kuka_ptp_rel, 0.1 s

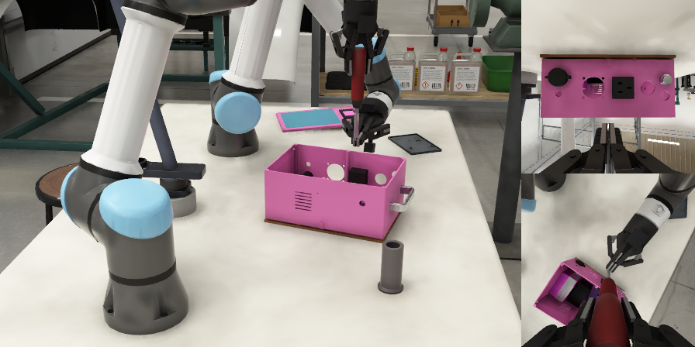R joints 47 23 67 90 89 116, 413 153 317, 0 1 -100, 94 35 0, 37. L joints -17 16 125 70 33 16, 420 177 129, -25 -95 -18, 97 -26 0, 2. Camera 427 -1422 690, -14 91 -38, 99 15 -2

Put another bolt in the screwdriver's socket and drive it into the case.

R: GRIP(27.3)
L: GRIP(0.0)
